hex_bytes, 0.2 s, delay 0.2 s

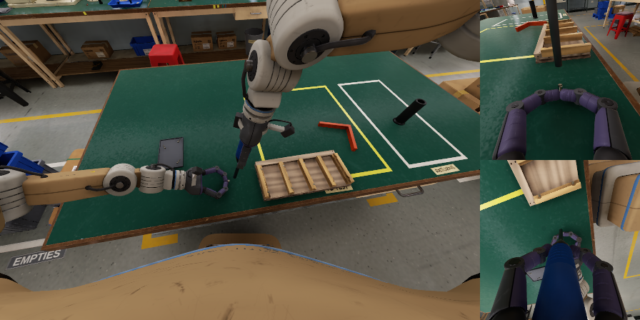R 6 360 244, -19 98 -2, -17 -5 -98, 24, tips 0 -20 146, 0 21 147. L -39 512 237, 90 40 14, 14 5 -99, 0, tips 0 7 129, 0 -6 130. Base. Head 0 57. Camera 525, 0 84 54, 100 0 0

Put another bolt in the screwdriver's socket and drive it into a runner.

800800800800800800ED380080080080080080080B8178598038D37C8FFF800800800800800800800800800800800
